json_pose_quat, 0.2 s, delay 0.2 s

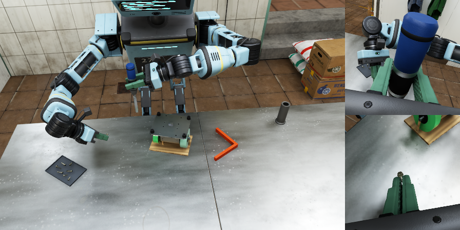R 575 -255 111, -33 61 -72, 72 66 23, 3. L 514 -126 331, 3 -97 -25, -100 -3 0, 31. Base. Camera 1383 -7 948, -74 3 -67, 7 100 -3
{"right": {"position": [0.575, -0.255, 0.111], "rotation": [0.283, -0.335, -0.866, -0.240], "gripper": 0.003}, "left": {"position": [0.514, -0.126, 0.331], "rotation": [0.427, 0.568, -0.551, 0.438], "gripper": 0.031}, "base": [0.000, 0.000, 0.000]}

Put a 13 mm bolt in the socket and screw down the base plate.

{"right": {"position": [0.548, -0.208, 0.130], "rotation": [0.366, -0.407, -0.776, -0.313], "gripper": 0.000}, "left": {"position": [0.513, -0.126, 0.332], "gripper": 0.000}}
